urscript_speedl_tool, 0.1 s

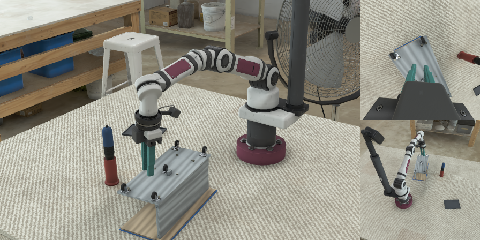R -110 708 1268, -7 99 11, -48 -13 87, 20. Camera 887, -1 41 91, 100 3 0

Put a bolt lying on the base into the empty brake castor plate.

speedl(in_tool([-0.151, -0.012, 0.010, -0.71, -0.44, -0.85]), a=5)
rq_move(191)
